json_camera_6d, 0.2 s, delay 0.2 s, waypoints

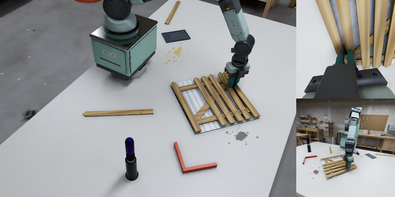R 397 -69 1347, -1 69 73, -97 17 -17, 13. Camera 958, 0 -69 -72
{"arm": {"position": [0.397, -0.069, 1.347], "rotation": [0.239, 0.706, -0.667, -0.971, 0.168, -0.170], "gripper": 0.013}}

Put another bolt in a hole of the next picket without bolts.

{"arm": {"position": [0.397, -0.070, 1.349], "rotation": [0.239, 0.706, -0.667, -0.971, 0.168, -0.170], "gripper": 0.020}}
